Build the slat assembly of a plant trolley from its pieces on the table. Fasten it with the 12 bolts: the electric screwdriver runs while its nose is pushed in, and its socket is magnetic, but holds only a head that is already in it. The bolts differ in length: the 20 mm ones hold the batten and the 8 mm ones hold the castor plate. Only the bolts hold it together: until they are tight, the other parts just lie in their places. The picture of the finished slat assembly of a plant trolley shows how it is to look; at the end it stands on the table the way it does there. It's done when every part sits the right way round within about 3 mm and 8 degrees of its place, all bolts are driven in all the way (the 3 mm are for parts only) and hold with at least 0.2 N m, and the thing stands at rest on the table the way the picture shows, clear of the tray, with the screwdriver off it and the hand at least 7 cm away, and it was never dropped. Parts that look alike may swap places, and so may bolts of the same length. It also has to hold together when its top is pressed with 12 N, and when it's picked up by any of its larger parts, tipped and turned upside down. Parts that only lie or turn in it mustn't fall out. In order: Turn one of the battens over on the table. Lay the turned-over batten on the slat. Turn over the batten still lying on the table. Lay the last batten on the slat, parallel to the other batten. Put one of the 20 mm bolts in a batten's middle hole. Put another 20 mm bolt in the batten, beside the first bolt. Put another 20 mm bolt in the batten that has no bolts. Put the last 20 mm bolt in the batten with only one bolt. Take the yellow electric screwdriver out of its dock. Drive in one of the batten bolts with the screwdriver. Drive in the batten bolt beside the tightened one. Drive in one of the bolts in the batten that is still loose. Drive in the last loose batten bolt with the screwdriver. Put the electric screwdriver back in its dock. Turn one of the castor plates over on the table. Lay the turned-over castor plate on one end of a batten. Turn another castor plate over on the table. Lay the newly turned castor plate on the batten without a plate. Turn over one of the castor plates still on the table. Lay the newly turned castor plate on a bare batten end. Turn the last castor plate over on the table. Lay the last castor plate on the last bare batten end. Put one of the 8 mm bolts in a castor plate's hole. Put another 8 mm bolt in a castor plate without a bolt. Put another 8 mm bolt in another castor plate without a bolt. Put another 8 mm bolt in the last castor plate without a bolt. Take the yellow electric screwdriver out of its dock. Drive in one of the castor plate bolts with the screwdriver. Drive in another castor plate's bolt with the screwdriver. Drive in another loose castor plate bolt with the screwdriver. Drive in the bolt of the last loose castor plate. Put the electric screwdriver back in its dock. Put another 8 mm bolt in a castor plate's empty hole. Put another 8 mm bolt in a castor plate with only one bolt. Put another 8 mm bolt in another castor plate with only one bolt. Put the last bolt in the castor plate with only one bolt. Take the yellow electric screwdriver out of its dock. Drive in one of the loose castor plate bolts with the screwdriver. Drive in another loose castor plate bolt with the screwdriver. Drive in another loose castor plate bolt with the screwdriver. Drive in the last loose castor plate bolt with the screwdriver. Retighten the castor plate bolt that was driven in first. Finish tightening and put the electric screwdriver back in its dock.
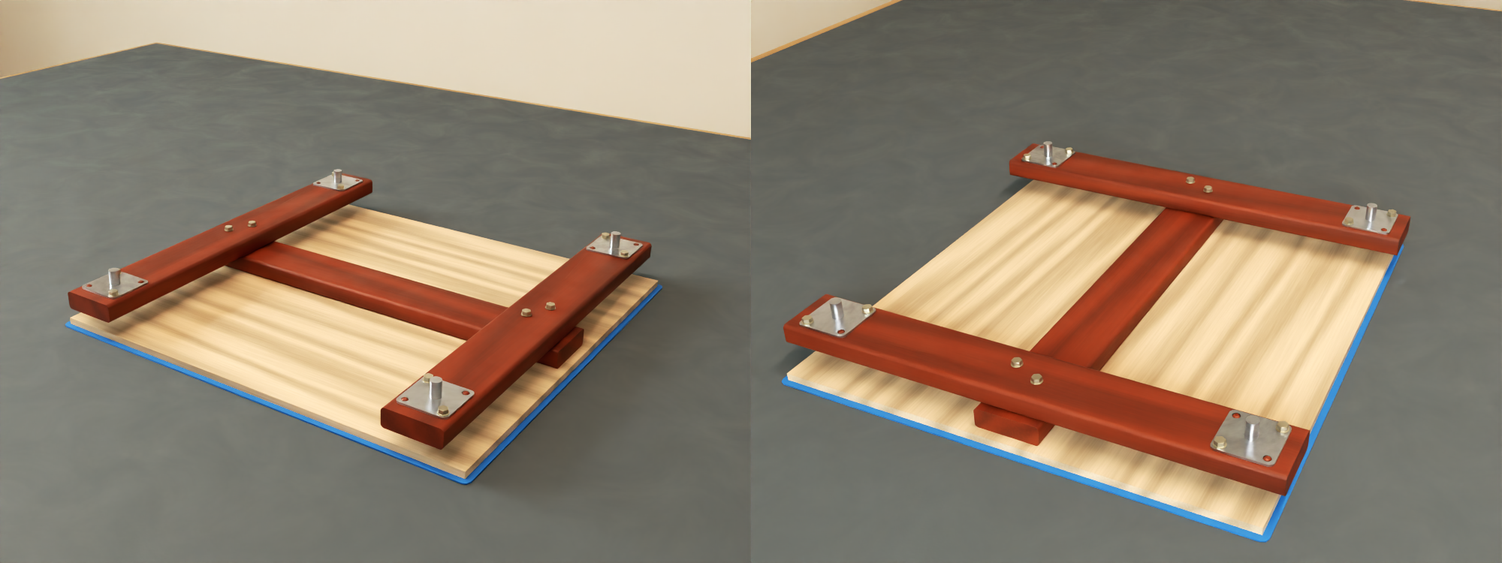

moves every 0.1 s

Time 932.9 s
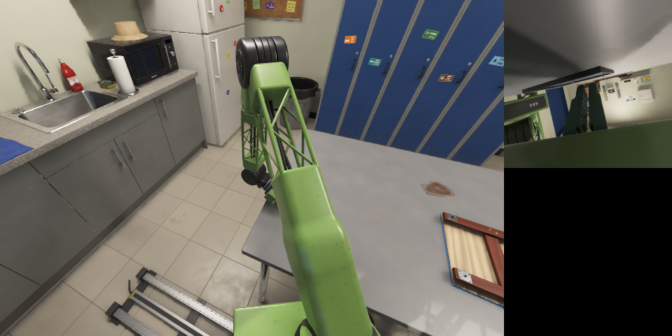C543 R551684384578545456549499587006e508541399 E495542

hold
hold
hold
hold
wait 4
R500495500
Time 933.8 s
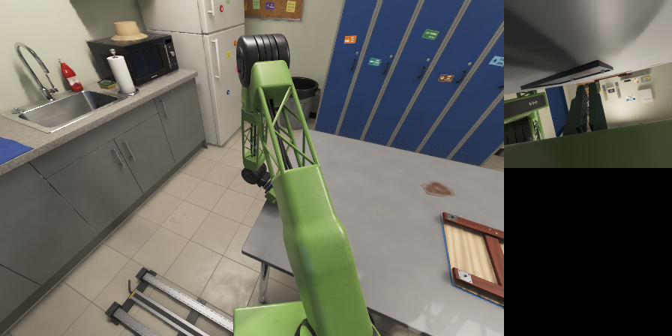C543 R552682384578545456549499587006e508540398 E495542

R500486500
R500477500
R500470500
R501472499
R501478499
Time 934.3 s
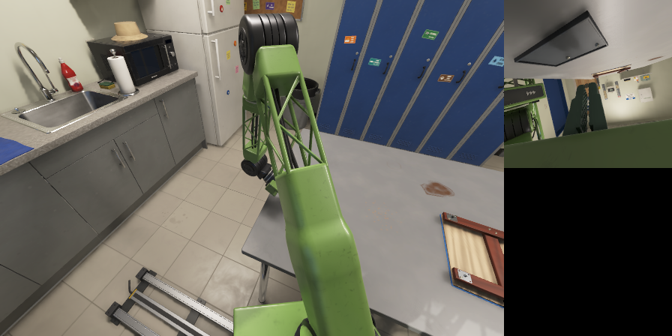C543 R552669384578545457549499587006e511529390 E495542

R500488500
hold
R500500501
hold
hold
B500500499
